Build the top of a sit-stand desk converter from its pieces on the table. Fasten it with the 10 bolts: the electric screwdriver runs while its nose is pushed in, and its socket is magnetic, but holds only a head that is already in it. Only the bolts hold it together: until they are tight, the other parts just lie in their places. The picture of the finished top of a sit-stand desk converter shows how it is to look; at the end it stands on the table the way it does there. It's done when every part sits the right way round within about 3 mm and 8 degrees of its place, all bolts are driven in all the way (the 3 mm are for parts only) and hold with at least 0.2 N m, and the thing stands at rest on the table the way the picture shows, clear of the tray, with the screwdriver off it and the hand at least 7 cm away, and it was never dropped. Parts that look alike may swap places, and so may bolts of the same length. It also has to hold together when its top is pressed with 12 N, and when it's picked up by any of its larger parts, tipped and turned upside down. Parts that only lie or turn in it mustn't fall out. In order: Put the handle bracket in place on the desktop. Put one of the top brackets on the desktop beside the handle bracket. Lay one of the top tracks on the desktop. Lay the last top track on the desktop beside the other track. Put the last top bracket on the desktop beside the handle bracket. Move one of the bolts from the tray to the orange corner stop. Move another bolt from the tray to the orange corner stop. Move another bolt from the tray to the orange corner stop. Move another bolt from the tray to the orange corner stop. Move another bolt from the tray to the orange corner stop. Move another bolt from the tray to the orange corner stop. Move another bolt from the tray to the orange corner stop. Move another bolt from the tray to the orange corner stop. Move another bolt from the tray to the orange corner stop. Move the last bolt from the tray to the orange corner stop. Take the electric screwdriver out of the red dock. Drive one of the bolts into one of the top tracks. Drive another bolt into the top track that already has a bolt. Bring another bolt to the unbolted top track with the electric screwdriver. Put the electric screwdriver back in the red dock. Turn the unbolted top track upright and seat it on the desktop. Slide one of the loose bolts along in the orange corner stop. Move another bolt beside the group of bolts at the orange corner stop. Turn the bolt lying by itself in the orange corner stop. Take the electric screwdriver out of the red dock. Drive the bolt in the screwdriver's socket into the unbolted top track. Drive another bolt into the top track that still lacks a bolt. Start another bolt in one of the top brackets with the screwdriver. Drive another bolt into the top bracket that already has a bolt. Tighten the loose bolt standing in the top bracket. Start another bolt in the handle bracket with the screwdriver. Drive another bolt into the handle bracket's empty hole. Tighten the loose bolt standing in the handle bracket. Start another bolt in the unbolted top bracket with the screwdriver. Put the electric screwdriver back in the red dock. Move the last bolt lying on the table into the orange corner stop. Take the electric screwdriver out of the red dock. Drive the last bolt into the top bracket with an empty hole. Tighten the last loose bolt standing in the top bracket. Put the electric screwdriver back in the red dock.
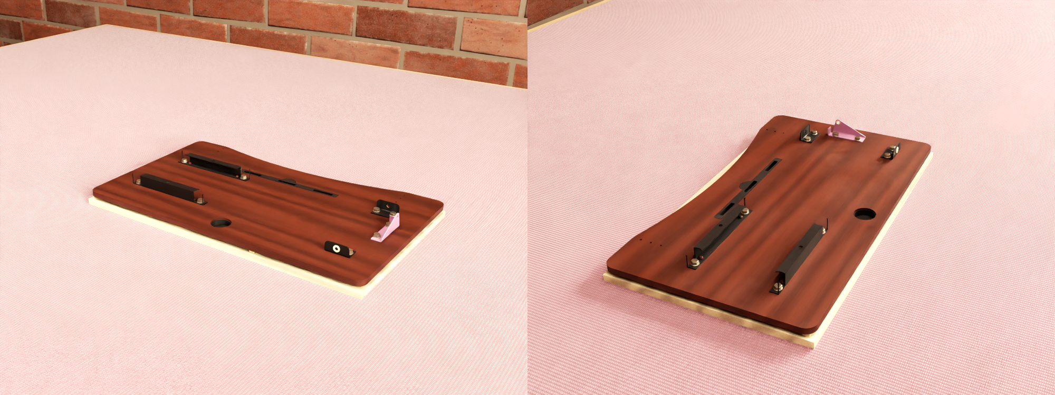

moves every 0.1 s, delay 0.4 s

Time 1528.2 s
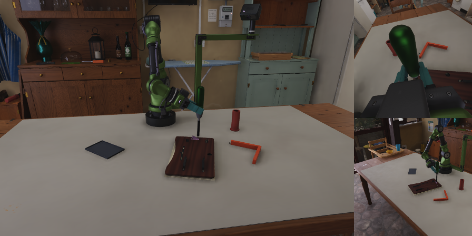C521 R527589497586550508510499401033e473500541

hold
hold
hold
hold
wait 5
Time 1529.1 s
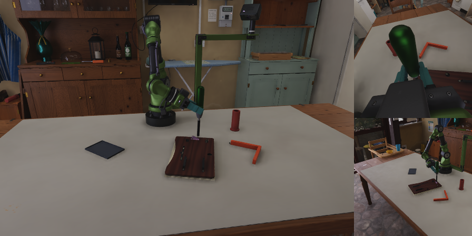C521 R527589497586550508510499401033e473500541

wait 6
R499502499
R499504499
R499504500
R500504501
hold
hold
hold
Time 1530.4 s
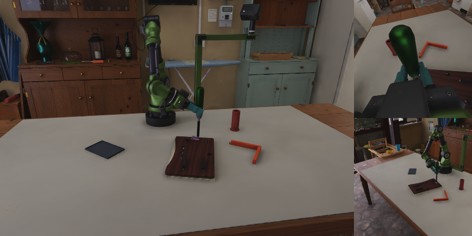C521 R527590497586550508510499401033e473501540

hold
hold
hold
hold
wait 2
